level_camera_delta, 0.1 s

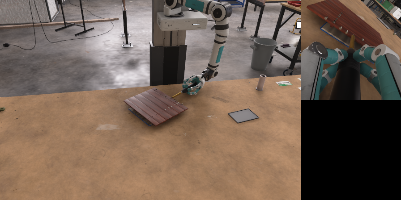R 236 810 1326, -76 18 -63, -56 31 77, 26, tips 0 -22 145, 19 -6 144, 11 16 144, -13 18 145, -23 -7 145. Base. Camera 864, 0 56 83, 100 0 0

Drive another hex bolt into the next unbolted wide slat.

R502498501500500499485t497522486i483501491m484484487r517473478l535507473 B500500500
